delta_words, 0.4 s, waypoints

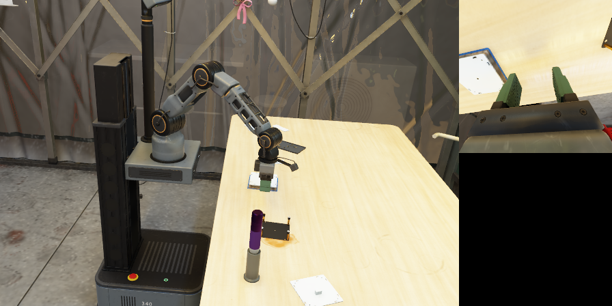R 178 777 1442, 0 100 1, -15 1 -99, 56. Base. Camera 1613, 2 41 91, 100 -5 0

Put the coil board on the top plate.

R left 8 down 9 near 93 cw 29 close 15
